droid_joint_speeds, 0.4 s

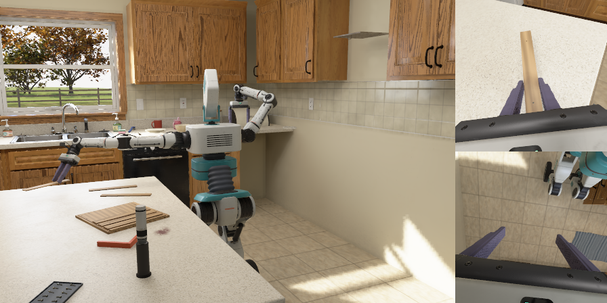R joints -12 136 37 89 -44 104 -154, 382 -333 312, 0 0 -100, 1 100 0, 128. L joints 58 93 -62 41 -125 79 78, 136 933 64, -37 52 -77, 82 57 0, 37. Torso joints 198. Base. Camera -2353 898 594, 91 -38 -16, -38 -92 -1

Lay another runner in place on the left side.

[0.02, -0.01, 0.00, 0.01, 0.00, 0.00, 0.01, 0.00, -0.01, 0.02, -0.01, 0.01, 0.02, -0.01, 0.01, 1.00, 0.000, -0.047, 0.000, 0.000]
